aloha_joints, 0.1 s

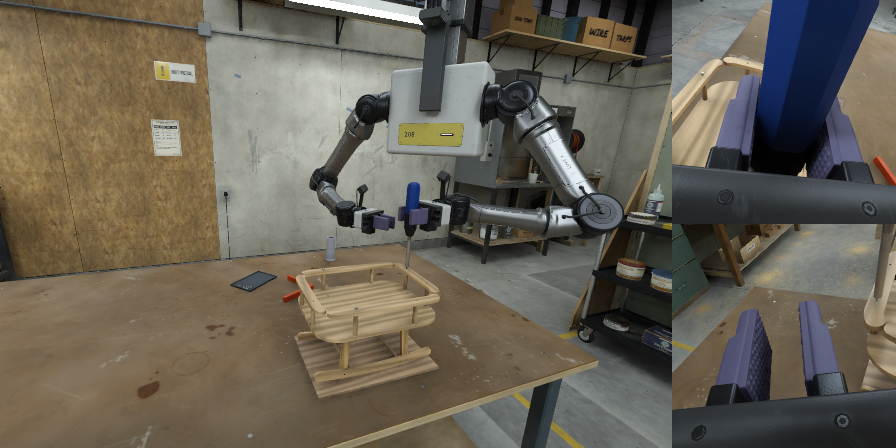R joints -9 42 -43 120 124 -29 76, 252 -53 275, 18 98 -1, 98 -18 0, 22. L joints 18 40 -72 128 -58 -48 -95, 386 56 341, 88 -47 0, -47 -88 0, 32. Torso joints 541. Base. Camera 1154 319 519, -82 -51 -25, -54 84 3
[0.308, 0.695, -1.261, 2.230, -1.021, -0.844, -1.653, 0.34, -0.166, 0.728, -0.758, 2.097, 2.165, -0.504, 1.321, 0.24, 0.541, 0.000, 0.000, 0.000]

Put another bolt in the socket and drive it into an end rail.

[0.310, 0.694, -1.262, 2.224, -1.022, -0.841, -1.653, 0.22, -0.166, 0.728, -0.758, 2.099, 2.165, -0.504, 1.321, 0.24, 0.541, 0.000, 0.000, 0.000]
